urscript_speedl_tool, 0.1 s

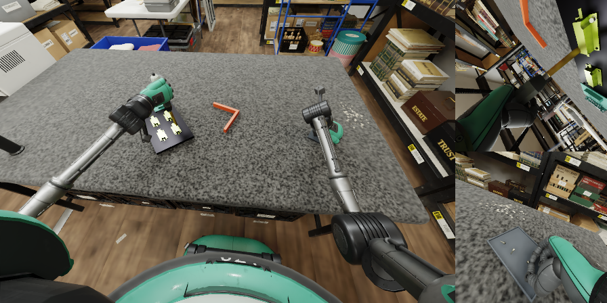R 377 511 411, 6 95 30, 98 1 -20, 0, tips 18 40 105, 19 53 106, 7 44 65, -10 42 58, -22 41 52. L -256 334 517, -42 7 91, -91 -9 -41, 0, tips 34 -64 103, 20 -40 66, 5 -38 66, -9 -34 62, -22 -33 59. Base. Camera 509, -1 83 55, 100 1 0

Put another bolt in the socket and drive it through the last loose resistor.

speedl(in_tool([-0.002, 0.001, -0.013, 0.00, 0.00, 0.00]), a=5) # right
rq_move(254) # right
set_thumb([0.000, 0.000, 0.000]) # right
set_index([0.000, 0.000, 0.000]) # right
set_middle([0.000, 0.000, 0.000]) # right
set_ring([0.000, 0.000, 0.000]) # right
set_little([0.000, 0.000, 0.000]) # right
speedl(in_tool([0.000, 0.000, 0.000, 0.00, 0.00, 0.00]), a=5) # left
rq_move(255) # left
set_thumb([0.000, 0.000, 0.000]) # left
set_index([0.000, 0.000, 0.000]) # left
set_middle([0.000, 0.000, 0.000]) # left
set_ring([0.000, 0.000, 0.000]) # left
set_little([0.000, 0.000, 0.000]) # left
set_base([0.000, 0.000, 0.00])
